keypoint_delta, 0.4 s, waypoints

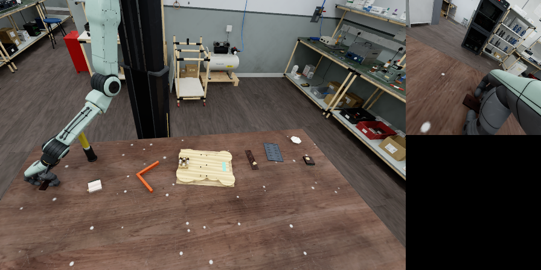R -671 834 476, -1 100 -9, -100 0 3, 23, tips 22 27 129, 23 85 130, 8 52 90, -14 48 80. Base. Camera 1592, 6 68 73, 100 -9 0

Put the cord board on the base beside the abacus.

R500501500494500500505500500t500504500i500495500m500500500r500500500 B500500500
